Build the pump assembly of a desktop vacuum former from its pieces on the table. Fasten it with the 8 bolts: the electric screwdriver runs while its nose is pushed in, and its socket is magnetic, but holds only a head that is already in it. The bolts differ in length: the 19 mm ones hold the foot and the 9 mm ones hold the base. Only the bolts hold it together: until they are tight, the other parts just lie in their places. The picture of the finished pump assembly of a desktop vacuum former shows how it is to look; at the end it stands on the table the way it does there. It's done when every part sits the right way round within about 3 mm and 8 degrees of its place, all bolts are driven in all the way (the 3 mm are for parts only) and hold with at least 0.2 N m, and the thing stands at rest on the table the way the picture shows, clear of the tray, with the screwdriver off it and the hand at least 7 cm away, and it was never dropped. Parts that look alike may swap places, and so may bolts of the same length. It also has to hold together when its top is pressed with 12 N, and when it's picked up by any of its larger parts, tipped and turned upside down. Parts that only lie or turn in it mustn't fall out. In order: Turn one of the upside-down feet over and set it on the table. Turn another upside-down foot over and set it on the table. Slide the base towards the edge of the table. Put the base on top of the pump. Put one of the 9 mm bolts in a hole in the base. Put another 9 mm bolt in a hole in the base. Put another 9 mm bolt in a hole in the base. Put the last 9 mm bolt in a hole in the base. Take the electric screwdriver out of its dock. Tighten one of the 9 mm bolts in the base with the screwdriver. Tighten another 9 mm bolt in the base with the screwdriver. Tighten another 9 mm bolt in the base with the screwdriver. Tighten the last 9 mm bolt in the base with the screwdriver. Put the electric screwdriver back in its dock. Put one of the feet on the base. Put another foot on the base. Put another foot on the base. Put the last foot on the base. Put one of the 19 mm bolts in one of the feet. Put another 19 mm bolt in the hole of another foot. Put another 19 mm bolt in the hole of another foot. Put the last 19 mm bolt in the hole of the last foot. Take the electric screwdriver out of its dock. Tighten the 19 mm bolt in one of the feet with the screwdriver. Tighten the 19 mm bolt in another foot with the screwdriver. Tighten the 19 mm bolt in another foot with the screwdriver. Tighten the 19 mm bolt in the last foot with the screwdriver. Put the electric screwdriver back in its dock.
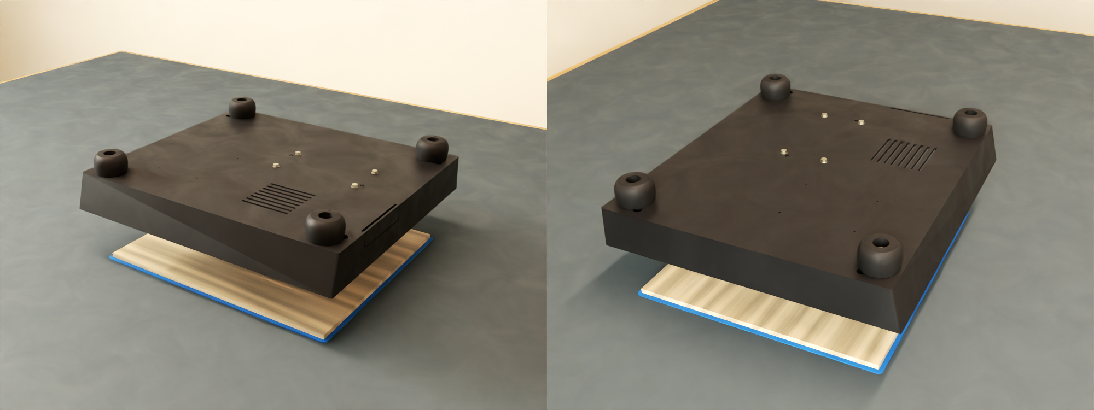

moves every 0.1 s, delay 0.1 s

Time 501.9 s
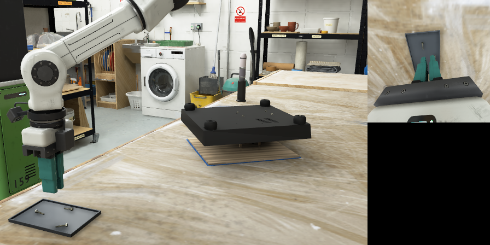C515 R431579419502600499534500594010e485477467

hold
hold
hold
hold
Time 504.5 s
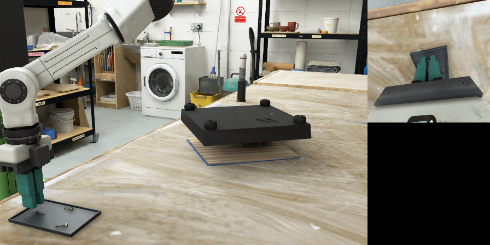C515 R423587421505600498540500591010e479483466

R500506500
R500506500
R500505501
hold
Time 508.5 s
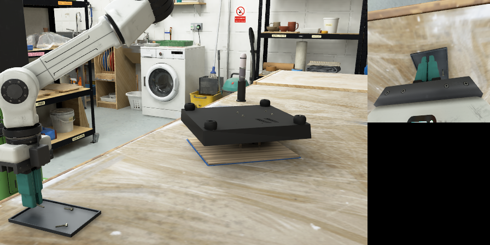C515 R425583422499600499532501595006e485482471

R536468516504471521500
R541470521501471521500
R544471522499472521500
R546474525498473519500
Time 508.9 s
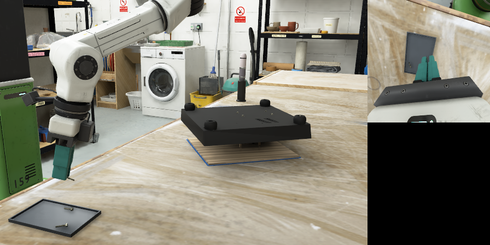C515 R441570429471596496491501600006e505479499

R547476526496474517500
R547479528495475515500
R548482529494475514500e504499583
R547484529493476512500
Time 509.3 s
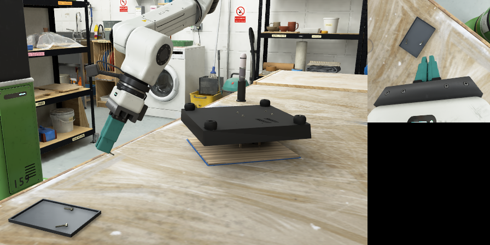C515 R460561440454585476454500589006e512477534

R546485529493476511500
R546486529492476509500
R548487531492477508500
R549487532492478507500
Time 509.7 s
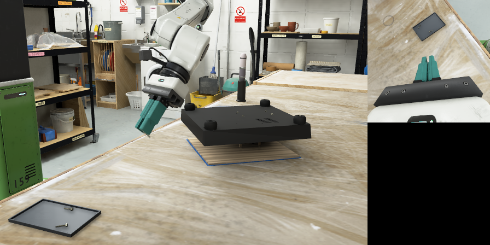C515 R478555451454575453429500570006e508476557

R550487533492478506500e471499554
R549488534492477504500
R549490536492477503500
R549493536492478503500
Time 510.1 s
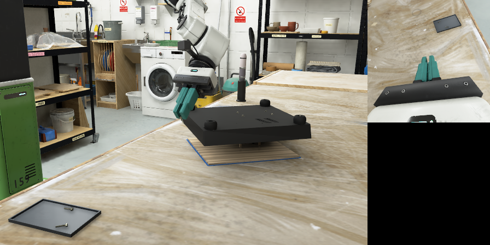C515 R501549467470564429408500540006e493476585

R548495535493478502500
R544500533493478502500e466514524
R539504530493479501500
R527509521495484500500
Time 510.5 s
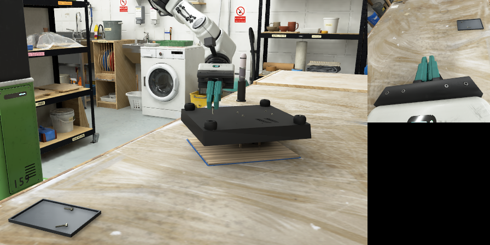C515 R520548481493554416400500509006e478481595

R514511511498489500500
R505509504
hold
hold
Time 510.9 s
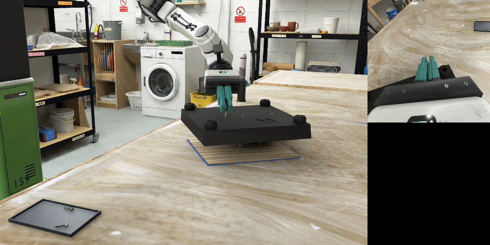C515 R526552486504552414400500495006e475483596

hold
hold
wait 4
R498500500
R493500500
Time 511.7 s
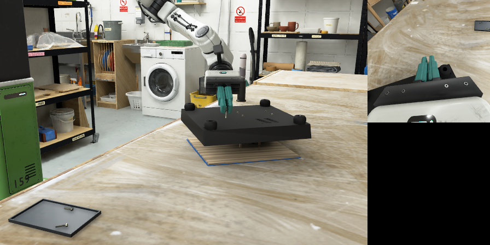C515 R526552486504552415400500495006e475483596

R487500500500499499500
R480501500
R477502500
R483504500
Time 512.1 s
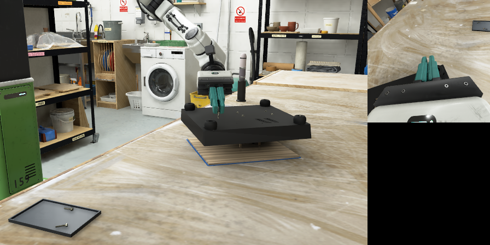C515 R519552486505552415400501494006e474481599

R491506500e492507501
R497507501
R499506500
R500504500
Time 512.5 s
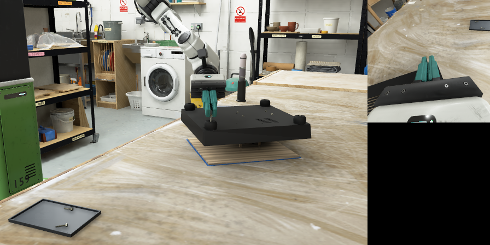C515 R516555486505552415400501494006e471483599

R499502500
R499501500
R500501500
hold
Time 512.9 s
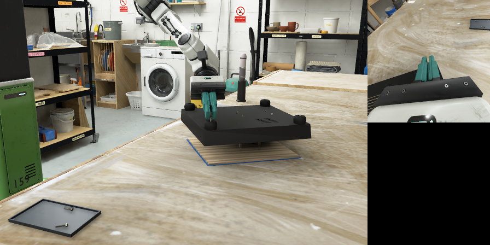C515 R516556486505552415400501494006e471483599

hold
R499500499
R500500499
hold
R501500500
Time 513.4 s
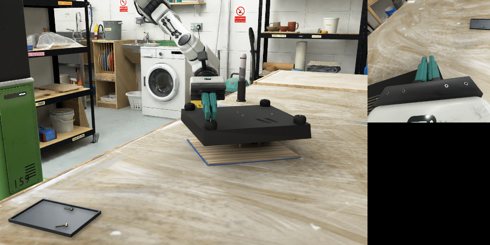C515 R516556486505552415400501495006e471484599

R501500501
hold
R500500502
R499500501
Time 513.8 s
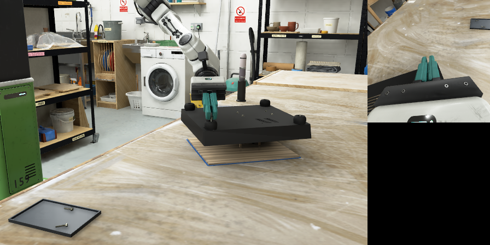C515 R517556486505552415400501495006e471484599

R498500500
R498500499
R499501498
R501501498
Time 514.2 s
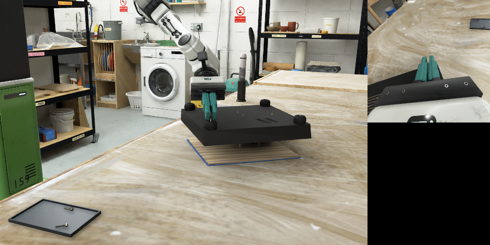C515 R516556486505552415400501494006e471484599

R502501499
R502500501
R501500502
R499500502
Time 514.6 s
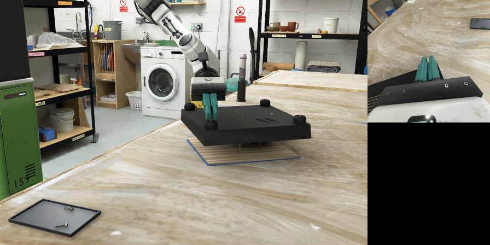C515 R517556486505552415400500495006e471484598

R498500501
R497500500
R498499498499500500500
R499499497498500500500
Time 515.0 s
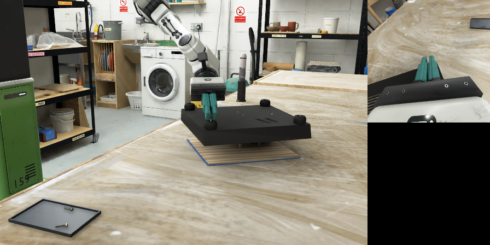C515 R516556486505552415400501494006e471484599

R502500499496500500500
R503500501494500500500
R502499503491500500500
R501499504490500500500
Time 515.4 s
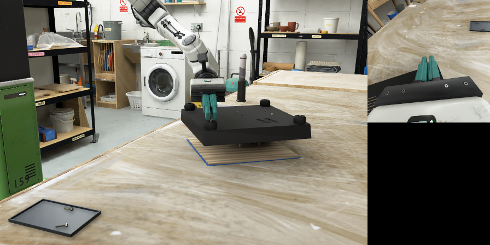C515 R516556486505547412400500494006e467489598

R499499504489500499500
R498499504488501499500
R498499503488501499500
R500499502489500500500
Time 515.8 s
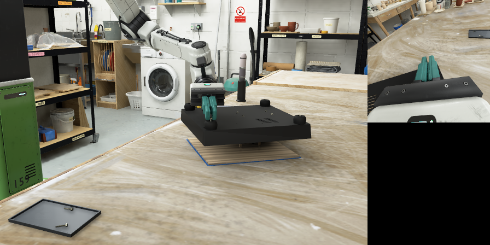C515 R516556488505530405400500495006e452504592

hold
R500500500498500500500
hold
hold
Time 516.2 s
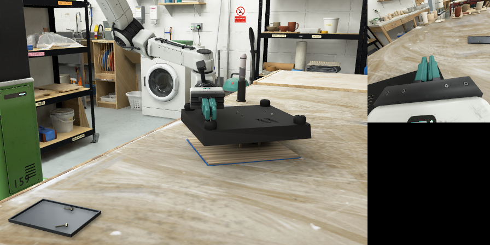C515 R516556488505523403400500495006e449507590

hold
hold
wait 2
R500500500
R500500500500500500515
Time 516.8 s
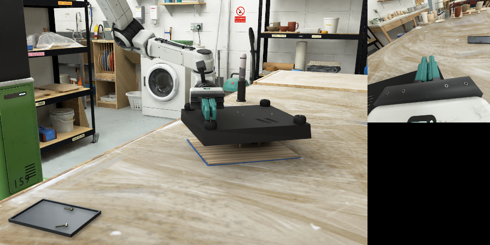C515 R516556488505523403400500495006e449507590

R500500500500500500504
hold
hold
hold
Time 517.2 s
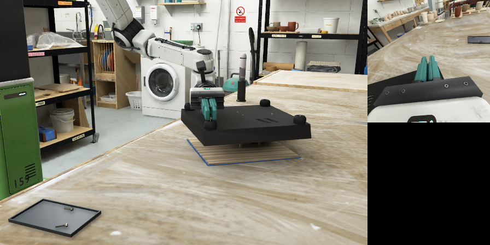C515 R516556488505523403400500495010e449507590

hold
hold
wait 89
R500496501
R500489502
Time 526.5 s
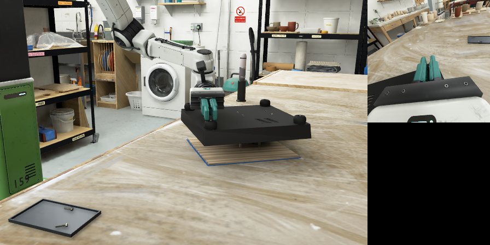C515 R516556488505523403400500495010e449507590

R502479498498498505500
R505468490494494513500
R503466477492490520500
R496472463493488526500
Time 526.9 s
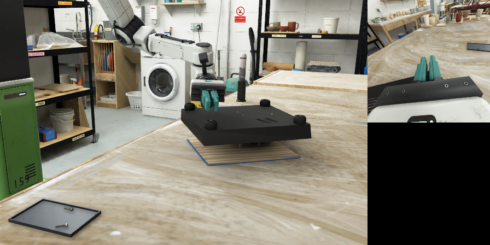C515 R517548487507520402401491491010e450504593

R489483455495487528500
R485493454498488526500
R482502455501489523500
R479509456503490522500
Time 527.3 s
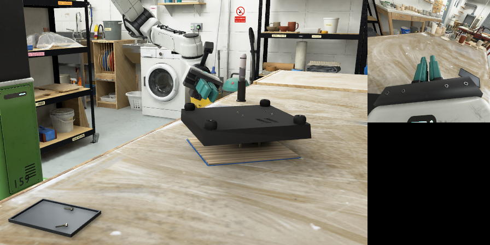C515 R513540467518518403416451475010e471492593

R477514456505489521500
R474517456508489521500
R472519456510490520500
R470520456511490519500
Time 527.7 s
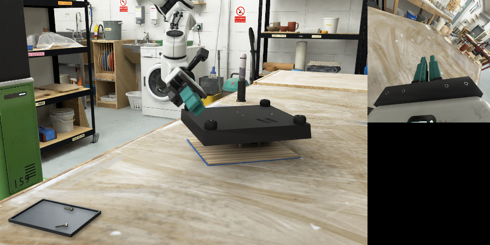C515 R503546448525533409440431459010e500481570

R469521458512491519500
R468522460513491518500
R467523462514491517500
R464524463515492517500
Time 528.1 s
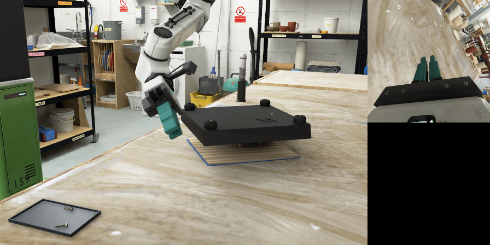C515 R490555431525554420466427440010e509482540

R462524464517493516500
R459523466518493515500
R457522469519493514500
R455523471520493514500
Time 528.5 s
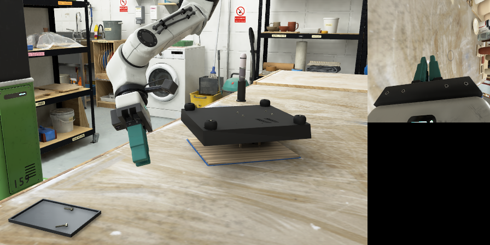C515 R474565416518577438490439421010e506484510

R453524474522494513500
R451523478524495512500
R451519485526495512500
R453515494527496511500
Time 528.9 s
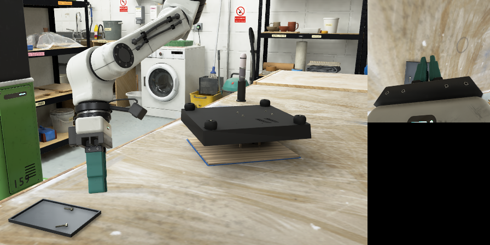C515 R457574406508593463504463407010e497485489

R461511501524498509500
R475507504517499506500
R488504504509499503500
R496502503504500502500
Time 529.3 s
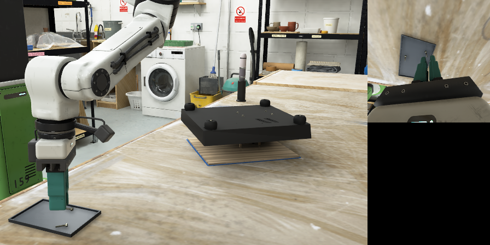C515 R441580405496600498511498401010e481489472

R499500501
hold
hold
hold
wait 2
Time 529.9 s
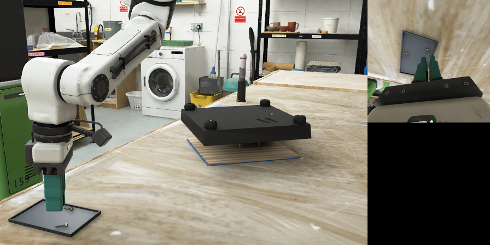C515 R440580406494600500511500401010e481489472

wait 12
R501502500
R505506501499500499500
R509511502
R511514503
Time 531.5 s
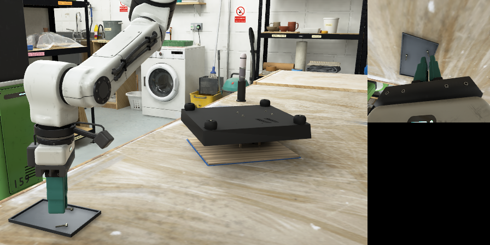C515 R442582406495600499511500401010e481490473

R509515502
R506511501
R502508500
R500506500
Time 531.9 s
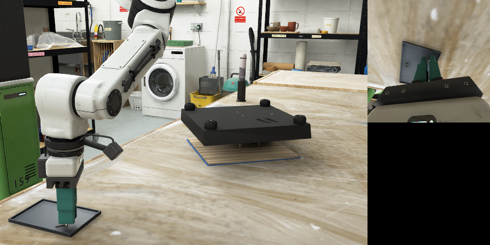C515 R445587407495600499511500401010e480492474

R499506500
R500506500
R499505500
hold
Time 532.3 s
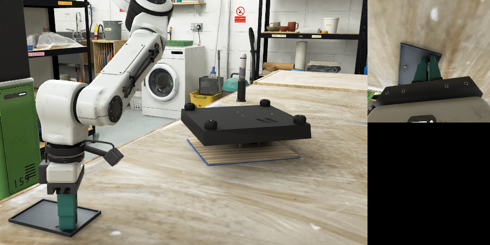C515 R445590407495600499511500401010e478493474

R500501500
R500501500500500501490
hold
hold
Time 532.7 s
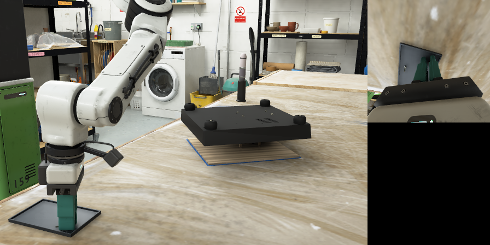C515 R445590407495600499511500401010e478493474

hold
hold
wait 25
R500499500
R500495501
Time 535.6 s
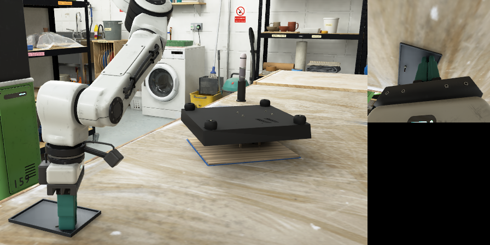C515 R444590407495600499511500401006e478493474

R499492503
R497497505
R495504506
R496506504
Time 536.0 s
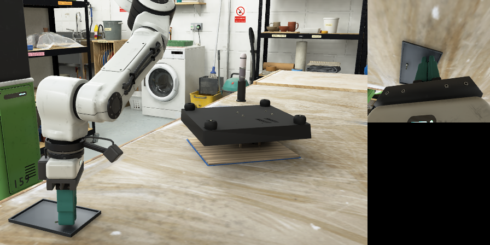C515 R444589408495600499511500401006e479494475

R499503501500500499514
R500501500500500499506
R500500500500500500500
hold
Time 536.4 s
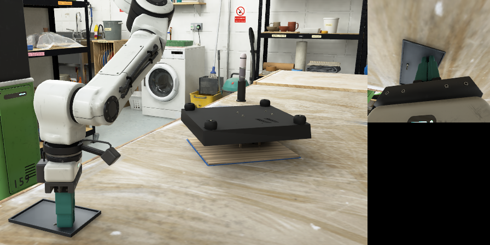C515 R443590409495600499511500401006e479494475

hold
hold
hold
hold
